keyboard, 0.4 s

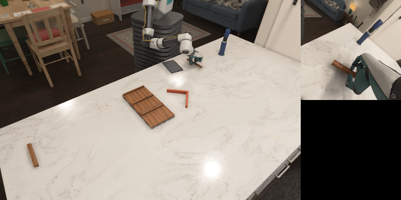R 312 820 1301, 9 99 10, 81 -13 58, 6, tips 17 32 107, 18 60 108, 7 45 63, -10 43 56, -22 42 51. Base. Camera 832, -1 67 74, 100 1 0

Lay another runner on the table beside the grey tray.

> a1 f11 w1 x6
